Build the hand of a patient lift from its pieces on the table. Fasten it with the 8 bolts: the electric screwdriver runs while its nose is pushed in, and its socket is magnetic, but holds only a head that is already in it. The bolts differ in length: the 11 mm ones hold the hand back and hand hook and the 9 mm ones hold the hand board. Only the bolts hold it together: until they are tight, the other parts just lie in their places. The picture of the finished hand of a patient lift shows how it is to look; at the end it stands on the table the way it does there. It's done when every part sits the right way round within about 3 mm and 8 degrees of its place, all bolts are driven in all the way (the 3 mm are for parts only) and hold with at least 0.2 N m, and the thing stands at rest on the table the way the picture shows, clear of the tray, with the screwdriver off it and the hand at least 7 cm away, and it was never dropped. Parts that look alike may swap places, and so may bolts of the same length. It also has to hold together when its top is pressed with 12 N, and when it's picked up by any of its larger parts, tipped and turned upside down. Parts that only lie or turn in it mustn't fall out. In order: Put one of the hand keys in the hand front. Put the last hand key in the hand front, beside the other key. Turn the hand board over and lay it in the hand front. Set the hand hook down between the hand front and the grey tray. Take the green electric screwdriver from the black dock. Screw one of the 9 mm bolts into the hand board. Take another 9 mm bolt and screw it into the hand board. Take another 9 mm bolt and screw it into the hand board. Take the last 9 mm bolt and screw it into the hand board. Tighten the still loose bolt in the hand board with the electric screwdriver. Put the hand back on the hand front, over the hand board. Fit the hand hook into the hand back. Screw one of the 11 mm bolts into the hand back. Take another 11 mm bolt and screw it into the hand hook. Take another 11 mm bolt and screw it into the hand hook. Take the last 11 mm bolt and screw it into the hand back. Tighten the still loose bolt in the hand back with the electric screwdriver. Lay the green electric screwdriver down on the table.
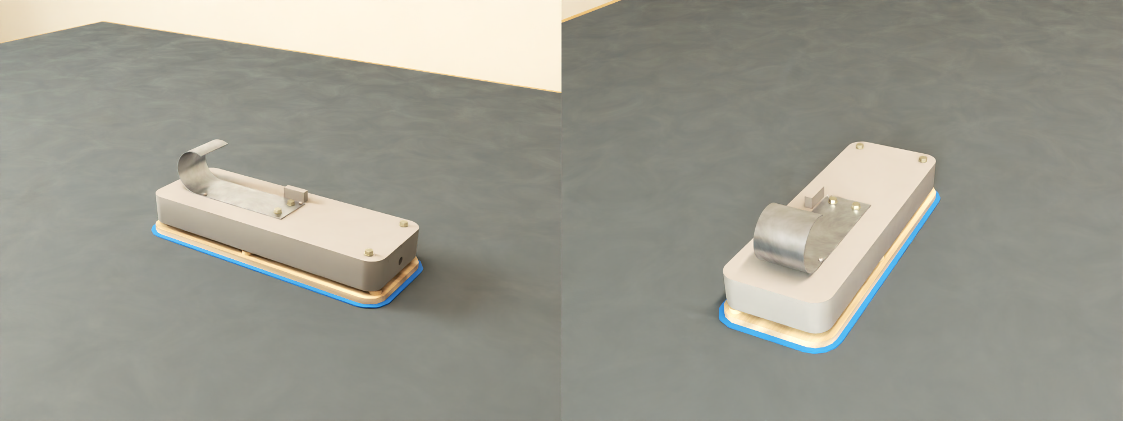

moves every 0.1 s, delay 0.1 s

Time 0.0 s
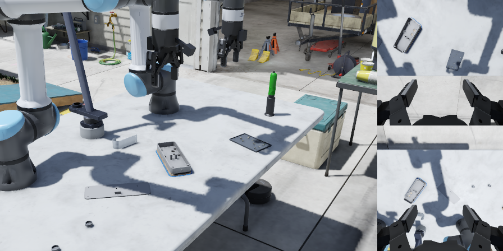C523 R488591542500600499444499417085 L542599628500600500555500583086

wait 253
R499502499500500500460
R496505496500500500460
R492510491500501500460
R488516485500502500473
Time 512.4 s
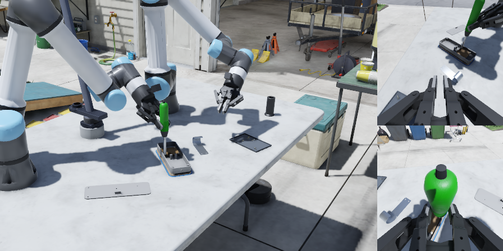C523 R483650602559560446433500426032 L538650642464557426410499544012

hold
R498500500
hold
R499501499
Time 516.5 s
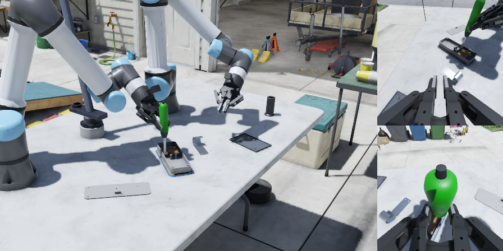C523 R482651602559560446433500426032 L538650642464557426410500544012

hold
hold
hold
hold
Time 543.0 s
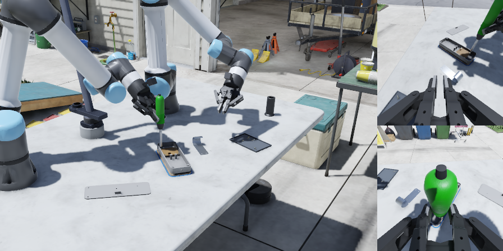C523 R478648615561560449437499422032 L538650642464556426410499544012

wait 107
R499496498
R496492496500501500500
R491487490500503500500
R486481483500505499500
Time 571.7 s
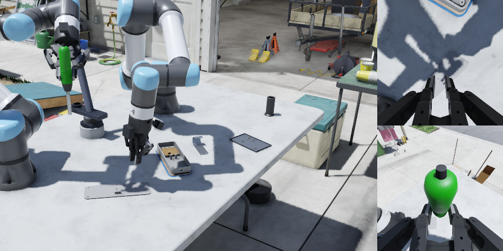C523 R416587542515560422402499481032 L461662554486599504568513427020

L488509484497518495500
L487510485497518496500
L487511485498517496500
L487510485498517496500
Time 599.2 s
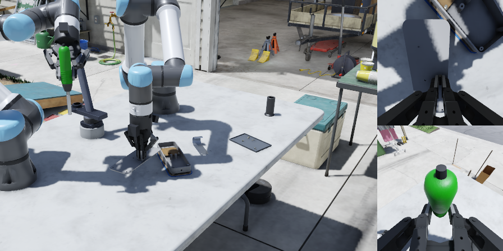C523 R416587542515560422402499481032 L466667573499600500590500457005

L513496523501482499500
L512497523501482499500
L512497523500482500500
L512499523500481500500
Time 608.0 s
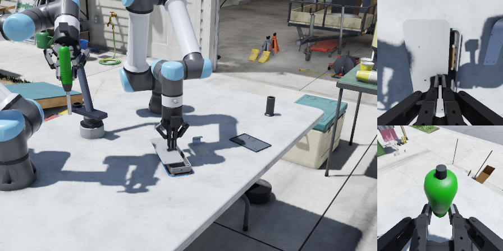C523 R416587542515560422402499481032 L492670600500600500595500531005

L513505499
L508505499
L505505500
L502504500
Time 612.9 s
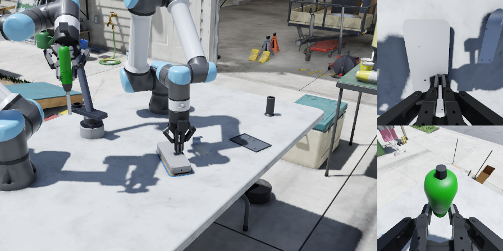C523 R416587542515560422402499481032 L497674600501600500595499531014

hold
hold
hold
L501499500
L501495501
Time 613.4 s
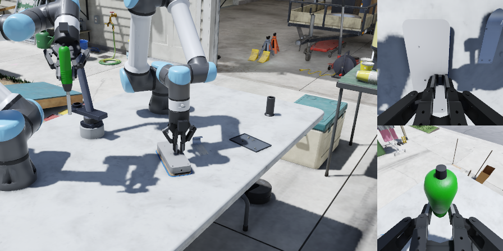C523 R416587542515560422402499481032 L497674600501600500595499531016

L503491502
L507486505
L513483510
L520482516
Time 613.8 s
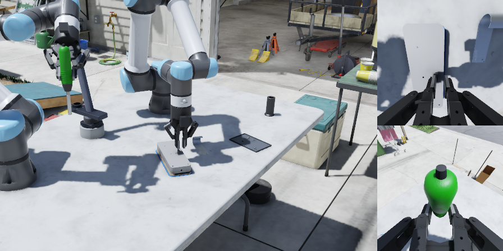C523 R416587542515560422402499481032 L499669602501600499595499531016

L526485522
L530492524
L531501525501500501534
L528507523
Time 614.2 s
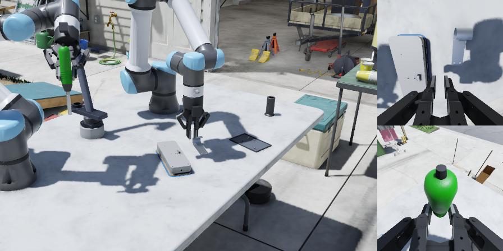C523 R416587542515560422402499481032 L511664611500600499595500531016

L522508518
L515507512
L510506508
hold
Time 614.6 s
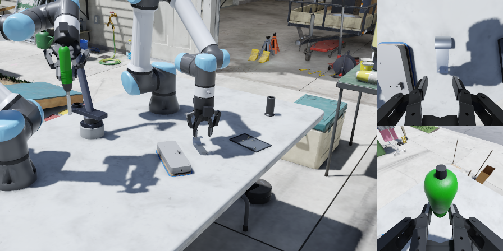C523 R416587542515560422402499481032 L520667619499600500595501531050

L501501501
hold
L500500500501500500500
hold
hold
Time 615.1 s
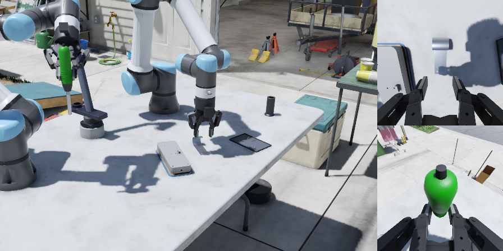C523 R416587542515560422402499481032 L520667619500600500595500531050

hold
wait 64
L499501503
L498502506
L497502511
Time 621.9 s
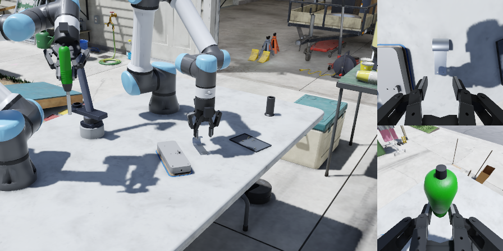C523 R416587542515560422402499481032 L520668620500600501595500531050

L495504516
L494505521
L493507524
L493508522
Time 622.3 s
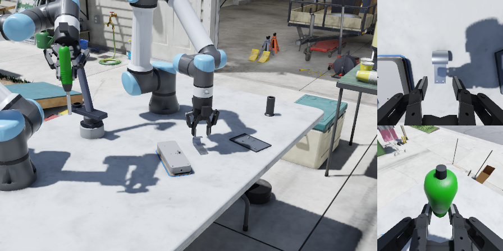C523 R416587542515560422402499481032 L518670628500600500595500531050

L495509518
L496511513
L497513508
L499513504
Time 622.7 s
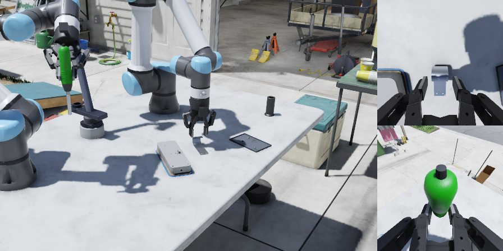C523 R416587542515560422402499481032 L515674635499600500595500531050

L500511502
L500509501
L500508500
L500505499
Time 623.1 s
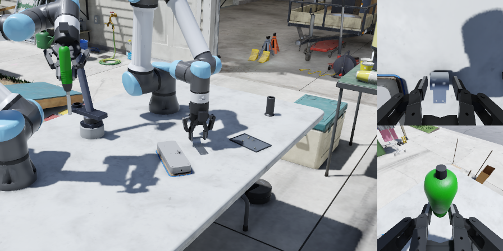C523 R416587542515560422402499481032 L515679636499600501595500531050

L500503499
hold
hold
hold
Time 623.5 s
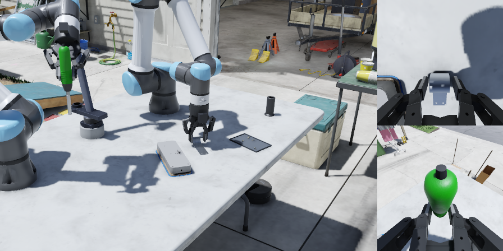C523 R416587542515560422402499481032 L515680635500600501595500531050

L500501500500500500460
L500501500500500500460
L499500501500500500460
L500500500500500500490
L500500500500500500490
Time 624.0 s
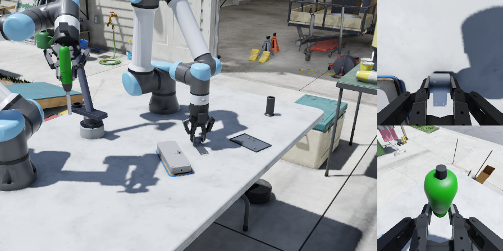C523 R416587542515560422402499481032 L515680635499600501595500531034

L500500500500500500490
hold
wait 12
L500498500
L499494500
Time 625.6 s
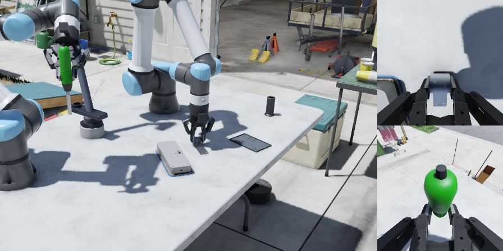C523 R416587542515560422402499481032 L515680635499600501595500531034

L497489498
L494484495
L490480491
L484476486
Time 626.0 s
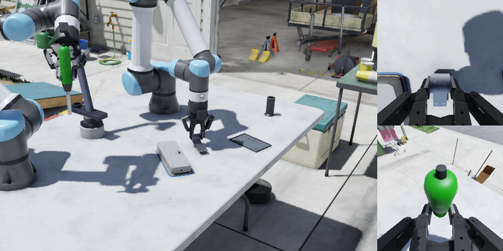C523 R416587542515560422402499481032 L514676634500600500595500531034

L479476483
L476482481
L475488480
L478494482
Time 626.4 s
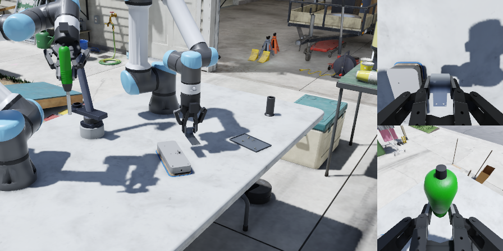C523 R416587542515560422402499481032 L505666627500600501595500531034

L483498486499500500500
L490501492
L495503496
L498502498
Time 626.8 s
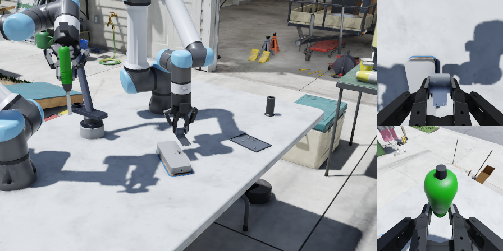C523 R416587542515560422402499481032 L498665621501600500595499532034

hold
hold
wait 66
L499500500
L496501499
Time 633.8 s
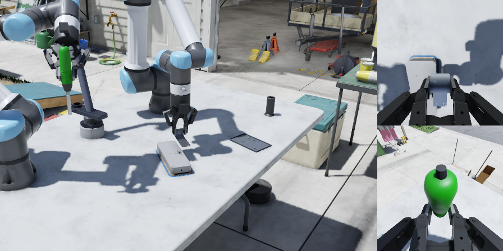C523 R416587542515560422402499481032 L497665621500600500595500531034

L491501497
L486502496
L483504495
L482506494
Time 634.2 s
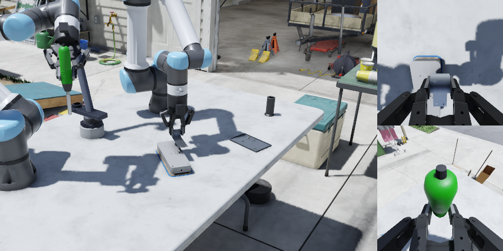C523 R416587542515560422402499481032 L494666620500600500595500532034

L484506494
L487507496
L492507498
L496507499500500501500
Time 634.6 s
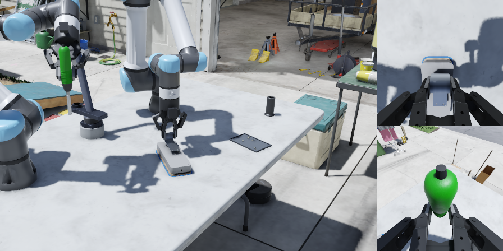C523 R416587542515560422402499481032 L487669617501600500595499531034

L499505500
L500503500
L500502500
hold
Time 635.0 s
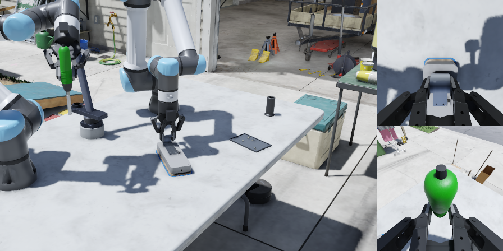C523 R416587542515560422402499481032 L486671617500600500595500531034

L500502500
hold
hold
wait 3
L500500500
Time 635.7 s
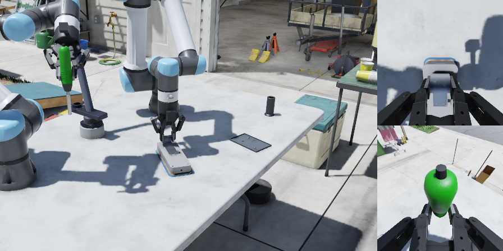C523 R416587542515560422402499481032 L486671617500600500595500532034

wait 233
L500500500501500500500
hold
L500500500501500500500
L500500500501500501500
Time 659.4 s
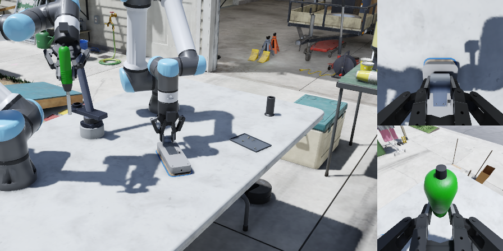C523 R416587542515560422402499481032 L486672617500600501595500532034

hold
L500500500501500500500
hold
hold
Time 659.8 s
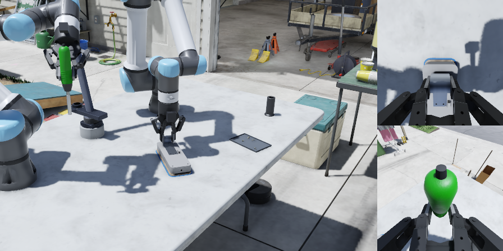C523 R416587542515560422402499481032 L486671617499600502595500532034

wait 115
L500501500500499500515
hold
L500500500
hold
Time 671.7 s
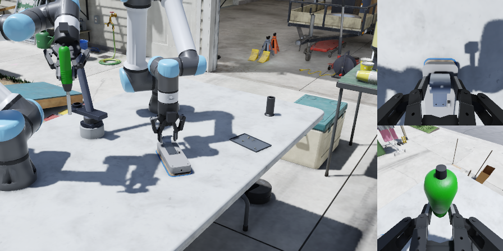C523 R416587542515560422402499481032 L486672617499600502595500532049

hold
hold
L500498500
L500496500
L500492500
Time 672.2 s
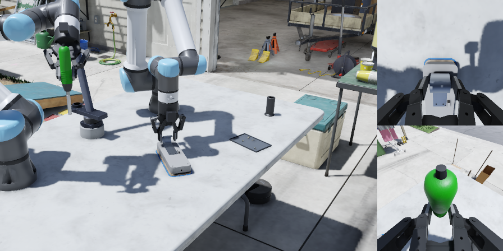C523 R416587542515560422402499481032 L486671617499600503595500532049

L500488500
L500486500
L500486500
L500487500
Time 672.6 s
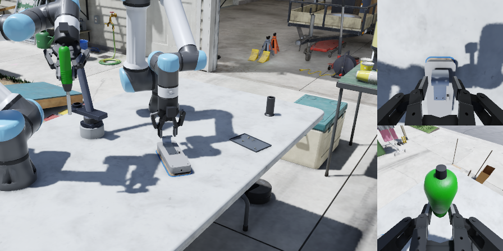C523 R416587542515560422402499481032 L486666617499600502595500532049

L500491499
L500495500
hold
hold
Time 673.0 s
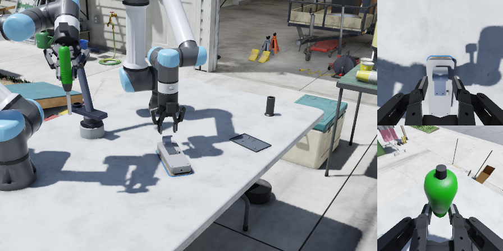C523 R416587542515560422402499481032 L486662617499600503595500532049

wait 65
L501501498500501500537
L502502493
L505505485
L508508476
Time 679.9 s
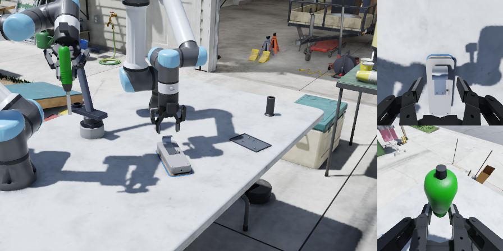C523 R416587542515560422402499481032 L486663615499600503595500531081

L511510467499500500500
L513512461
L514515458498500500500
L512516460
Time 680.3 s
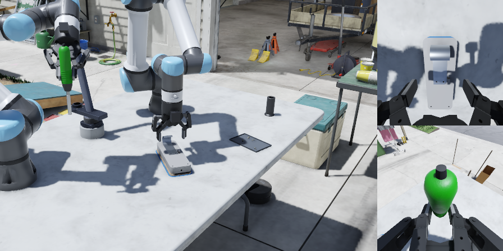C523 R416587542515560421402499481032 L491667602499600502595500531086

L510516466
L508516476498501499500
L505516485
L502514493
